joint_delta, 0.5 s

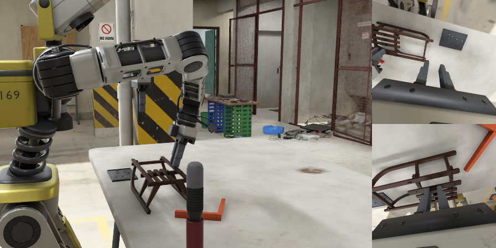R joints 101 1 -123 80 -53 68 63, 384 27 128, -29 0 -96, 0 -100 0, 17. L joints 83 68 -67 128 -82 104 -120, 331 261 272, 0 0 -100, 0 100 0, 26. Torso joints 420. Base. Camera 22 -1134 447, 32 93 -16, 95 -32 0

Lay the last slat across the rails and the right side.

R483494489494487482504483
